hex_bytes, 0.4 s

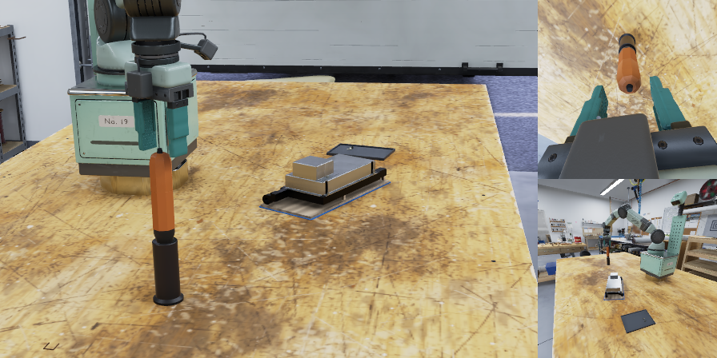R -165 320 1205, 0 100 0, -76 0 65, 56. Camera 570, -1 30 95, 100 2 0

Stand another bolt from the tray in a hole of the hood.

5126D771F7FF7FF523D38
